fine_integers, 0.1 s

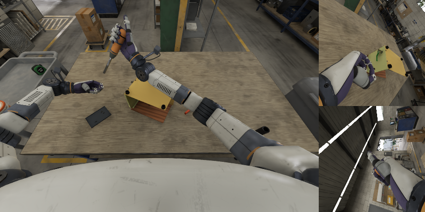R 618 195 511, -7 67 74, 99 14 -3, 0, tips 67 94 79, 22 40 76, 5 35 71, -11 32 68, -29 43 74. L 542 327 208, -34 -91 -25, -91 25 33, 0, tips 18 -41 106, 19 -53 107, 7 -45 63, -10 -43 56, -22 -42 51. Base. Head 0 58. Camera 119 0 719, 53 0 -85, 0 -100 0
61844,19501,51074,-5524,-5810,-13482,0,6693,9437,7918,2151,3970,7617,513,3484,7123,-1126,3181,6823,-2850,4317,7441,54158,32679,20846,13140,-13196,6045,0,1845,-4099,10582,1947,-5332,10744,674,-4474,6292,-1009,-4277,5622,-2194,-4194,5122,0,0,0,-11,10107

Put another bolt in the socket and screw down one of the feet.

61747,20103,50673,-5542,-5808,-13485,0,6350,9614,7970,2163,3981,7129,523,3718,6465,-1180,3420,6273,-2859,4308,7221,54723,31851,24058,12269,-12092,6069,0,1918,-4501,10382,2021,-4851,10445,671,-4474,6330,-1016,-4286,5595,-2160,-4198,5124,1,-4,0,-16,10107
